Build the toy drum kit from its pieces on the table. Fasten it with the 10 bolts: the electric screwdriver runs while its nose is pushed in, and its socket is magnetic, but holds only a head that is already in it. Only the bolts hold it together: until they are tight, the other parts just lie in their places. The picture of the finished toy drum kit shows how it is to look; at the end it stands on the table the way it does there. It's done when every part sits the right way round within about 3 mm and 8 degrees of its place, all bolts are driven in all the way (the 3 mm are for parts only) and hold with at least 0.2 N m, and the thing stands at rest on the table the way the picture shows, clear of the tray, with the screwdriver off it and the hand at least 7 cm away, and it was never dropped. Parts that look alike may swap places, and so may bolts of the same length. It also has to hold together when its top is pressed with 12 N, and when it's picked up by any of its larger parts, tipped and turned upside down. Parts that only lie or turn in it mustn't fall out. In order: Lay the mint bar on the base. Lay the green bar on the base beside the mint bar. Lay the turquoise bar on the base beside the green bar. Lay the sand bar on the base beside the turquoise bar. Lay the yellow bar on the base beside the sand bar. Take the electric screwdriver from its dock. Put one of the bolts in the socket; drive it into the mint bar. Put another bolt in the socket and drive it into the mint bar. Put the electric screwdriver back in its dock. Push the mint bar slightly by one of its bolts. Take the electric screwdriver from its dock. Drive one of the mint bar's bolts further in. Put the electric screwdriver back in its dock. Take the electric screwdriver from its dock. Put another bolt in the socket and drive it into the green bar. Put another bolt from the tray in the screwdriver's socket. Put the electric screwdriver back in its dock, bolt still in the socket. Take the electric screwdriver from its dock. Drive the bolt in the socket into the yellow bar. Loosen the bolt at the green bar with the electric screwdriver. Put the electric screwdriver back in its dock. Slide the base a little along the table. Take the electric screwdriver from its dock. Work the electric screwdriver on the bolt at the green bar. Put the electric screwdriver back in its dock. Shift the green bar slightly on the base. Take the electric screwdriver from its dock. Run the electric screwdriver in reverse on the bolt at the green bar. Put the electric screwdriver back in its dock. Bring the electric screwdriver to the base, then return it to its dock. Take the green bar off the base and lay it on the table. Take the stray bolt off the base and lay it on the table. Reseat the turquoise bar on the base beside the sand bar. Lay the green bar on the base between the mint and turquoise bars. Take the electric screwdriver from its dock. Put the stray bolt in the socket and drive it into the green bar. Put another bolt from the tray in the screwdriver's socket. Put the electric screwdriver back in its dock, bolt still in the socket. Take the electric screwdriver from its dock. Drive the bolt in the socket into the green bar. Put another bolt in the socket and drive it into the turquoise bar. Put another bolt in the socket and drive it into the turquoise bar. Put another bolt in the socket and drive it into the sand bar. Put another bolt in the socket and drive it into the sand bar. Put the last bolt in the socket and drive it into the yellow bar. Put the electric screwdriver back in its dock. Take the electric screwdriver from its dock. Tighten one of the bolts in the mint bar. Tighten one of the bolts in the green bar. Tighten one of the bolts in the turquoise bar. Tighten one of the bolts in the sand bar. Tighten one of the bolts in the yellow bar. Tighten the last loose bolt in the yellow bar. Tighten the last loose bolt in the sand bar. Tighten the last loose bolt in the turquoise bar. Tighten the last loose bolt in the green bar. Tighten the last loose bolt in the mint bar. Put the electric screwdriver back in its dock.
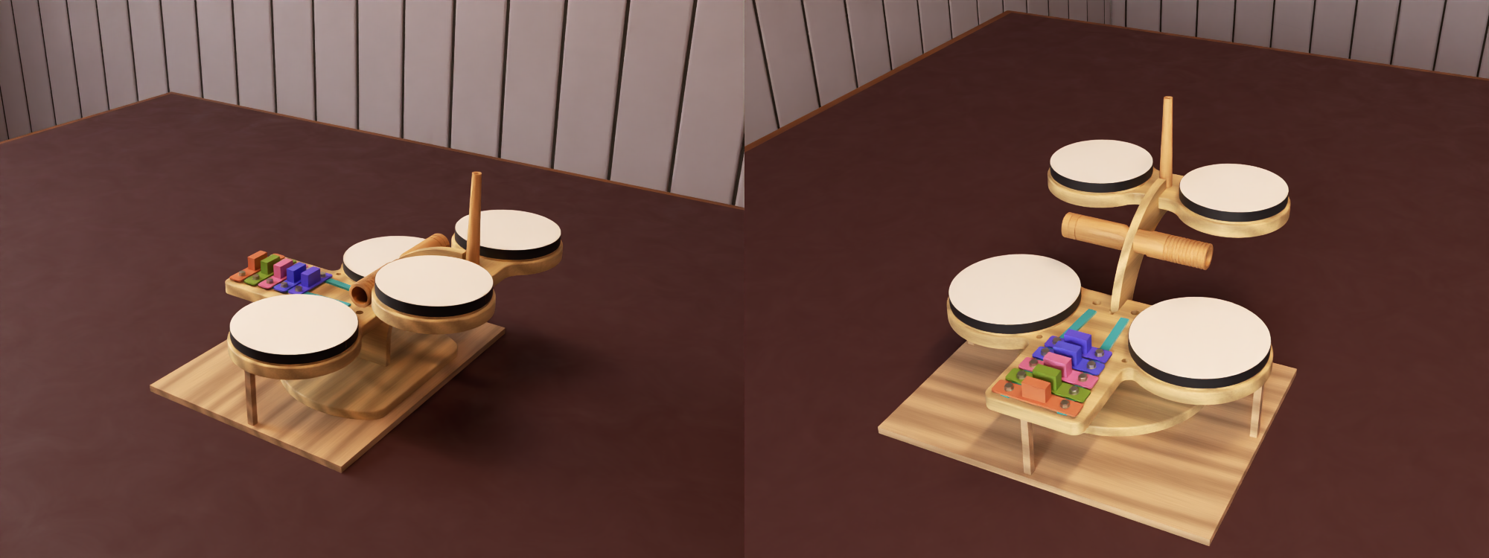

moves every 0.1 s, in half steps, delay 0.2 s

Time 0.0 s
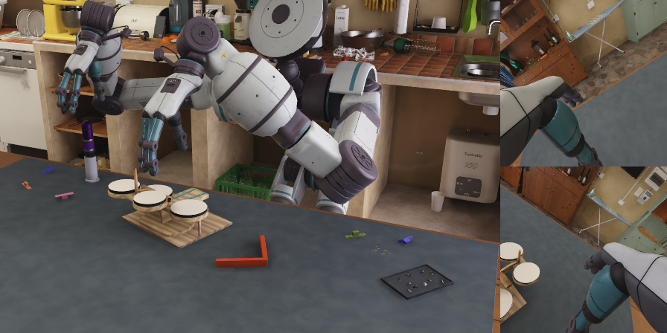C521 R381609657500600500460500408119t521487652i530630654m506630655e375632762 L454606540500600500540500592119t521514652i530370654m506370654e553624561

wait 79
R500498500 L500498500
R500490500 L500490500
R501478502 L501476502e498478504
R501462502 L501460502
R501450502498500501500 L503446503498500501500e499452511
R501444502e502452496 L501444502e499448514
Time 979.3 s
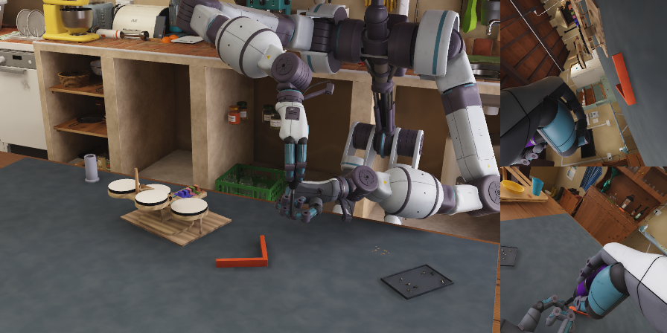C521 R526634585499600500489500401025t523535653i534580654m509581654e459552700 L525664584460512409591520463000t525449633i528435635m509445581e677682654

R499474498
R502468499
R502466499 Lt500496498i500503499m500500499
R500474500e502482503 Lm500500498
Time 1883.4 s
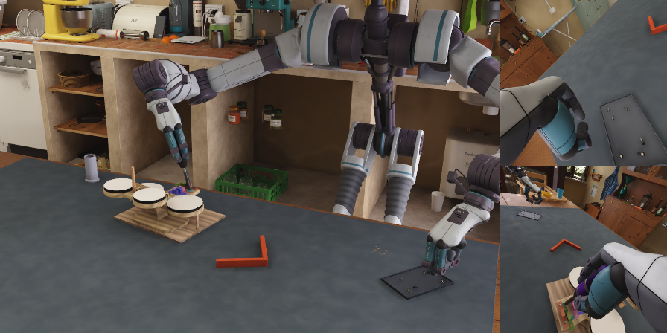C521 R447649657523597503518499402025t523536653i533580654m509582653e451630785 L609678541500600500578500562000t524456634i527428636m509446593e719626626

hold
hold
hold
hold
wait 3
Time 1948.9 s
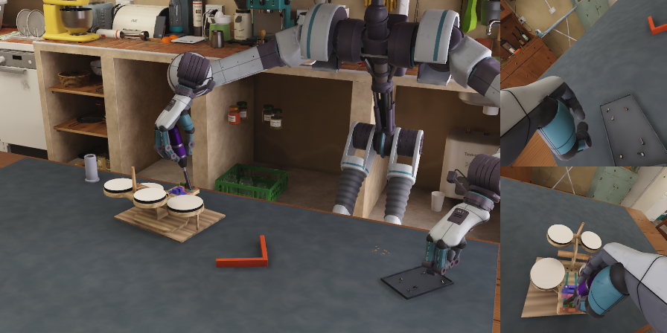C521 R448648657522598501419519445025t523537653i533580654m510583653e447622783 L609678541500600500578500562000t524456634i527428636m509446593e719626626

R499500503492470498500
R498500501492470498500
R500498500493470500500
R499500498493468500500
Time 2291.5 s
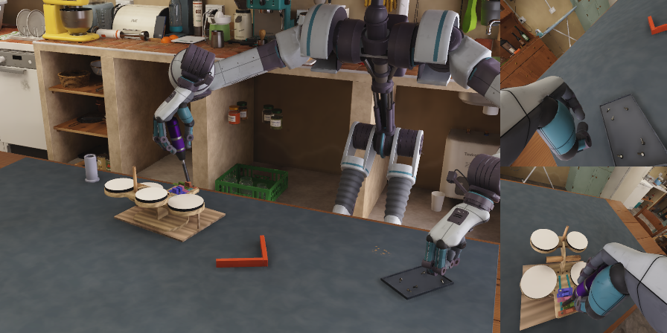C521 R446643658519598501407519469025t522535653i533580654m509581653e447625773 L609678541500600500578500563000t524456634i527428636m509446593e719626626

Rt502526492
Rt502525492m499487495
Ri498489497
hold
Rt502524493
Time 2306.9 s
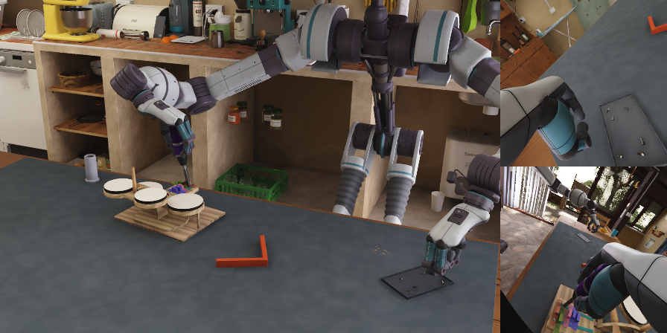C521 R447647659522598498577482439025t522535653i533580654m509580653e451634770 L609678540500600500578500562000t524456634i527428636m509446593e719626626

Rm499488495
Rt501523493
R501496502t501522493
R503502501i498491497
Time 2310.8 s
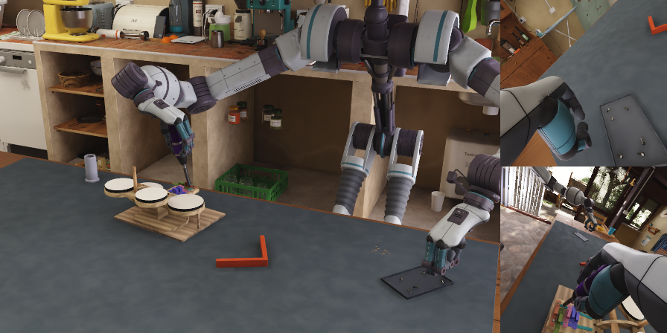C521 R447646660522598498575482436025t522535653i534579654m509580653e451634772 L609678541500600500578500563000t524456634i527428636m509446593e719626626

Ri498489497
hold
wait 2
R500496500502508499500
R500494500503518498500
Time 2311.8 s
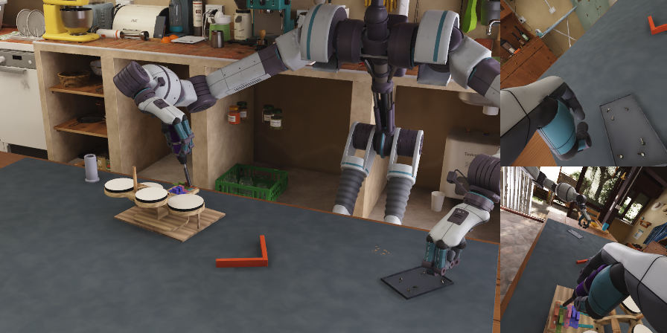C521 R447645659522597498562484423025t522535653i534579654m509580653e451631779 L609678540500600500578500562000t524456634i527428636m509446593e719626626

R498488501509562499500
R500490500512562500500
R502494499512560500500
R501492497511560503500
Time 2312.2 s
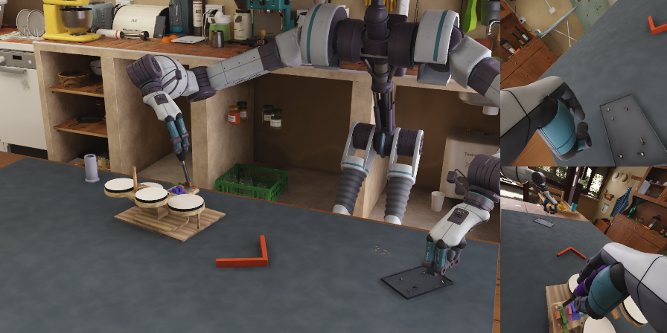C521 R446643660521598497518493402025t522535653i534579654m509580653e450624792 L609678541500600500578500562000t524456634i527428636m509446593e719626626

R502494499511558503500t501523493
R502496499510556501500
R502498499512556500500
R502498499513558502500t502524493
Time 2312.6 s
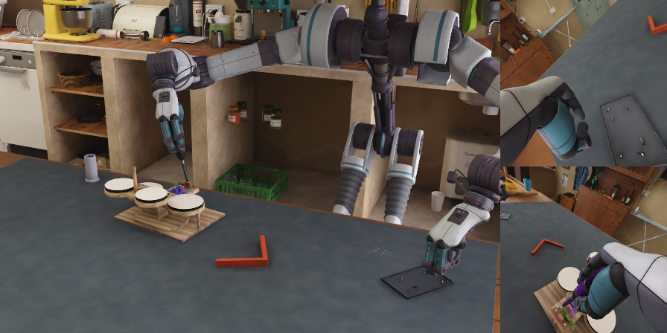C521 R446643659520598497481500402025t522535653i534579654m509580653e449617797 L609678541500600500578500563000t524456634i527428636m509446593e719626626

R501496497513560502500
R502496496513560502500
R502496499513560502500
R502498499514560503500
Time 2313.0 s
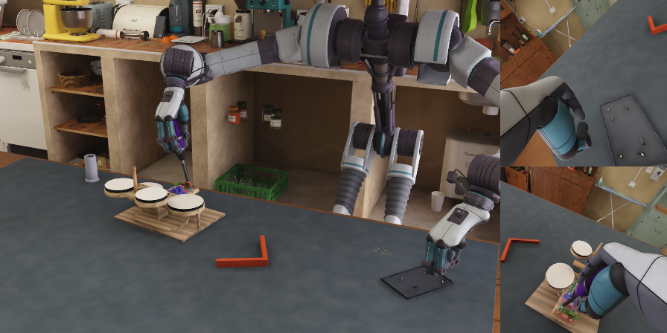C521 R446643659519598497443509419025t522535653i534579654m509580653e448617793 L609678541500600500578500563000t524456634i527428636m509446593e719626626

R500498500515558502500
R501496497514554500500
R501496497511544503500t501523493
R502498499508530502500e498508459
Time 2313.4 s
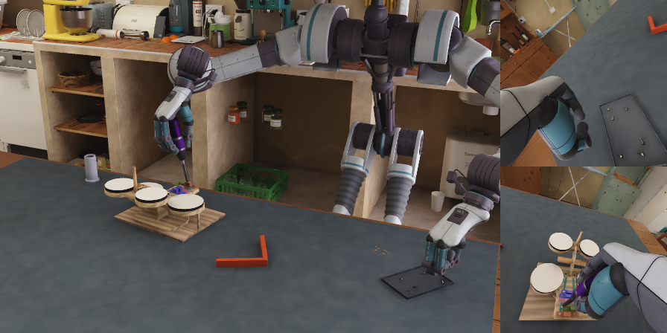C521 R446642659518598499412515455025t522535653i534579654m509580653e447623780 L609678541500600500578500563000t524456634i527428636m509446593e719626626

R501498502506514501500
hold
hold
R500498500
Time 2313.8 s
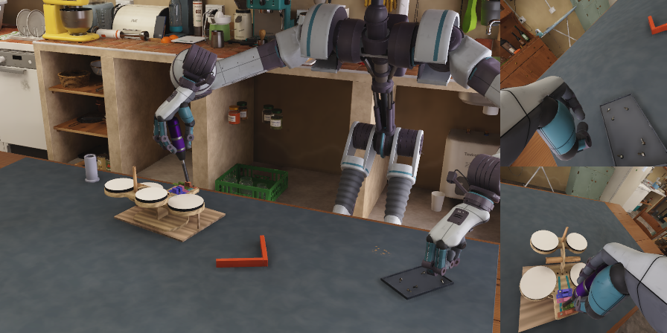C521 R446643659517599500407516468025t522535653i534579654m509580653e447624775 L609678541500600500578500563000t524456634i527428636m509446593e719626626

hold
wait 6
R500498500500502500500
hold
hold
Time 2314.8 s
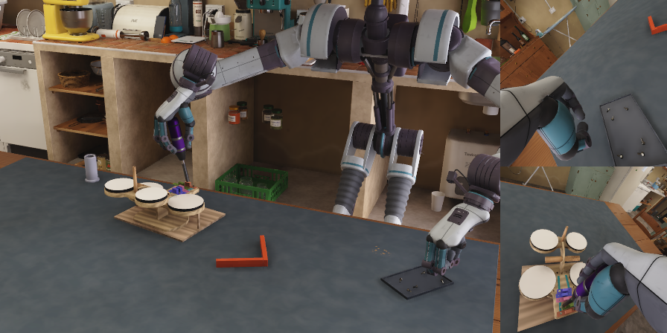C521 R446643659517599500407516468025t522535653i534579654m509580653e447624775 L609678541500600500578500562000t524456634i527428636m509446593e719626626

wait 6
Rt502523493
hold
hold
hold
hold
hold
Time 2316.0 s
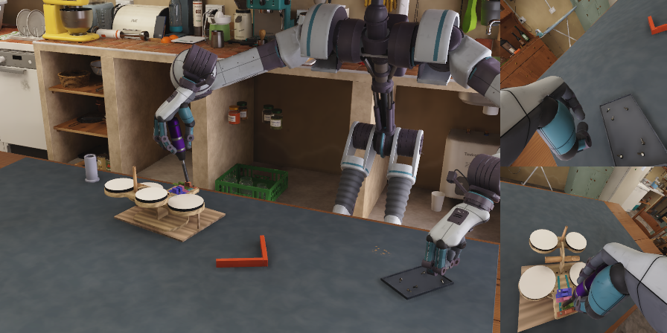C521 R446643659517599500406516469025t523535653i534579654m509580653e447625775 L609678541500600500578500562000t524456634i527428636m509446593e719626626

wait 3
R502500499
R502506499
R504512500
R504516500
R504516500
R503510498
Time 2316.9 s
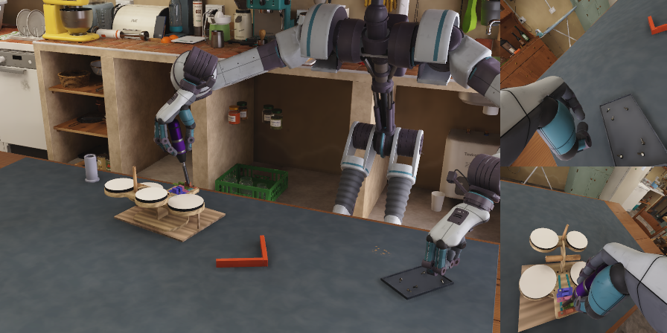C521 R447645659517599500406516469025t523535653i534579654m509580653e448626775 L609678541500600500578500562000t524456634i527428636m509446593e719626626

R502504499
hold
hold
hold
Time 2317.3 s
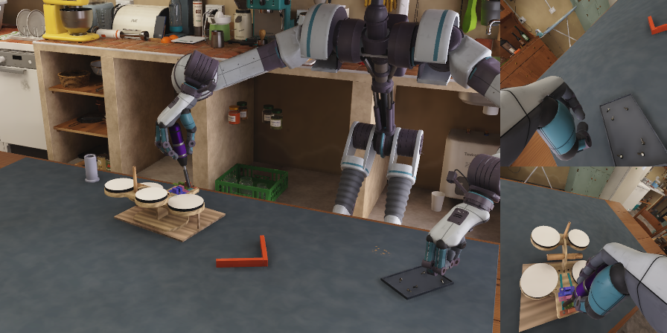C521 R447647658517599500406516469025t523535653i534579654m509580653e448626775 L609678541500600500578500562000t524456634i527428636m509446593e719626626

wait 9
Rt501524493
hold
hold
hold
Rt501523493
hold
hold
R501498502
hold
R501498502
hold
hold
hold
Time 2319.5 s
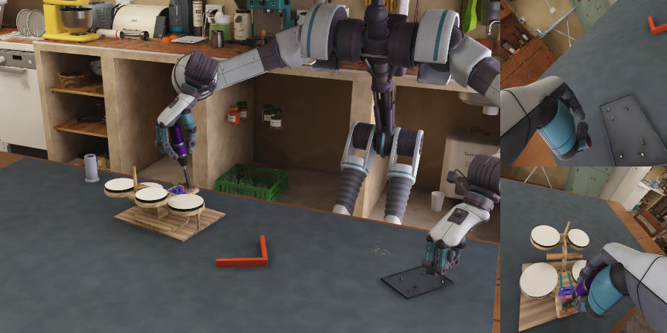C521 R447647659517599500406516469025t523535653i534579654m509580653e448626776 L609678541500600500578500563000t524456634i527428636m509446593e719626626

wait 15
R501498502
R501500502
hold
R500500500
hold
hold
hold
R500502500500496500500
R501500502497484499500
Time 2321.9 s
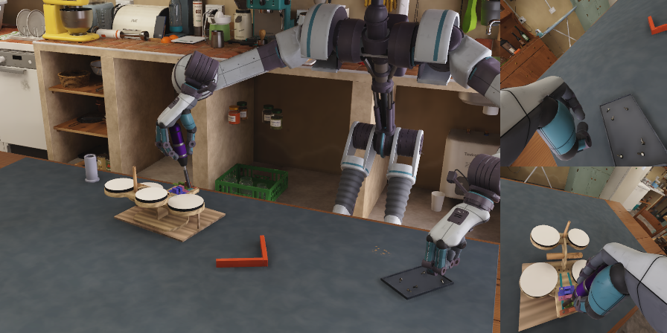C521 R447647659517599500406516469025t522535653i534579654m509580653e448626776 L609678541500600500578500563000t524456634i527428636m509446593e719626626

R501500502494474499500
R499498503493470500500
R501498502493470500500
R501498502493470500500
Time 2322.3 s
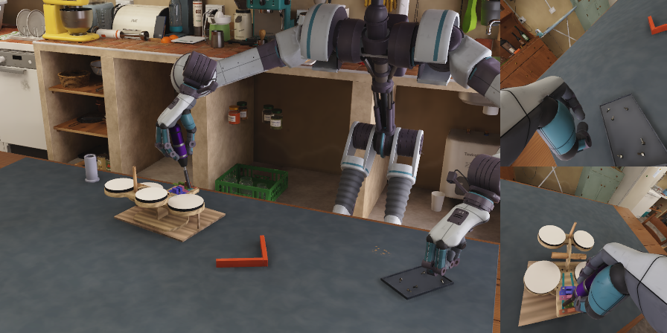C521 R447648659517598500414515452025t523535653i534579654m509580653e448623782 L609678541500600500578500562000t524456634i527428636m509446593e719626626

R501500502493468500500
R499500503491468501500
R498500504493468500500t501524493m499488495
R498500504492470498500
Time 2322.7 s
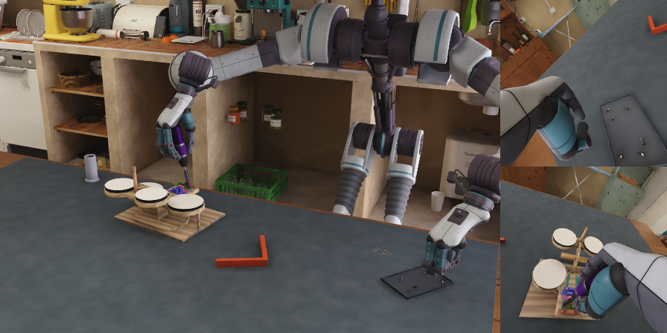C521 R447648659517599499425512435025t523535653i534579654m509580653e448619789 L609678540500600500578500562000t524456634i527428636m509446593e719626626

R498500501492470498500
R500500500493470500500
R500500500493468500500
R500500500493468500500
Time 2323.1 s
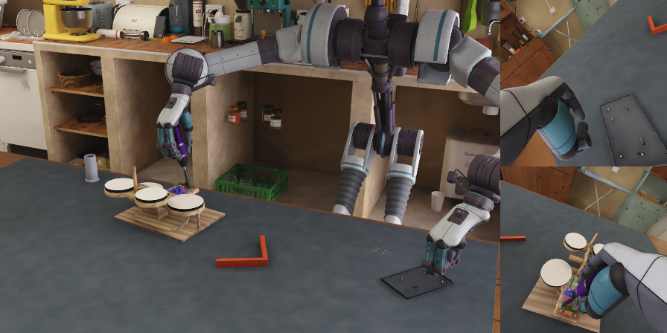C521 R447648659518598498441509420025t523535653i534580654m509580653e448614795 L609678541500600500578500562000t524456634i527428636m509446593e719626626

R501500502492470498500
R501500502492470498500
R499500503493470500500t500523493
R499500503493470500500
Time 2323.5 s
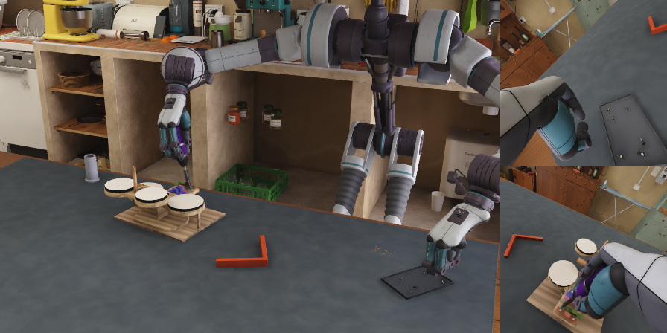C521 R448648659519598497461505408025t523535653i534580654m509580653e448611799 L609678541500600500578500562000t524456634i527428636m509446593e719626626

R497500502493470500500
R498500501493468500500
R497500499493468500500
R500500500494470499500
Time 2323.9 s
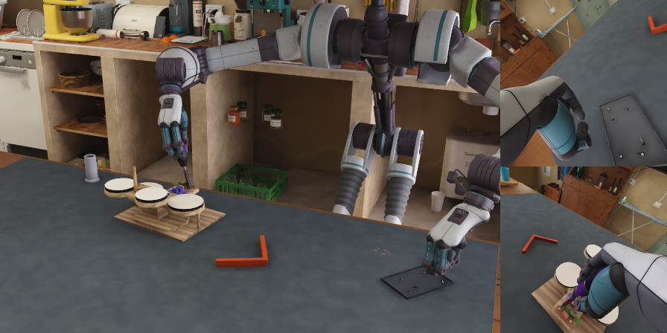C521 R447648660519598496482499402025t522535653i534579654m509580653e448611800 L609678541500600500578500562000t524456634i527428636m509446593e719626626

R498500501494470499500
R500500500494470499500
R500500500493470500500
R500500500493470500500
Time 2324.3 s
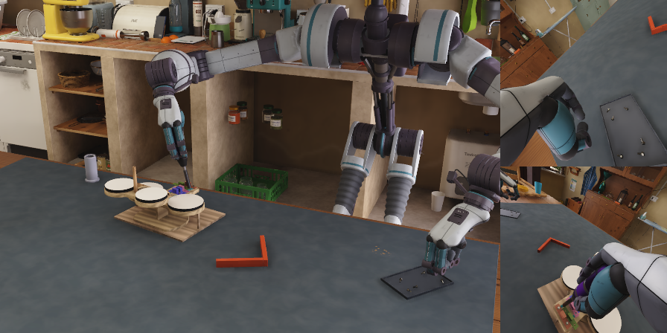C521 R447648660520598496504495400025t522535653i533579654m509580653e449615798 L609678541500600500578500562000t524456634i527428636m509446593e719626626

R500500500494468499500
R497500499494468499500
R499500498494474499500
R500500500497486499500
